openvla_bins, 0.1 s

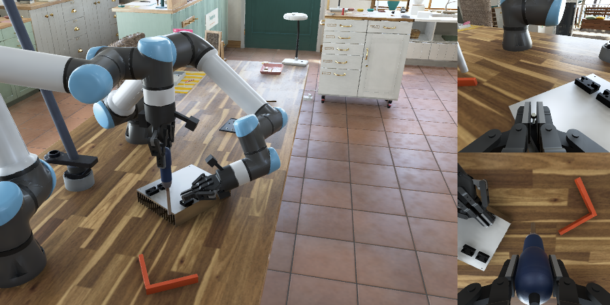R -168 9 1081, 0 90 45, -22 43 -87, 34. L -121 128 1276, -92 37 -13, -30 -43 85, 6. Camera 781, 0 -89 -46

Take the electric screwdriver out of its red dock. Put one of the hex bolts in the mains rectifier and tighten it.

128 128 128 128 128 128 72 128 129 129 128 128 128 20
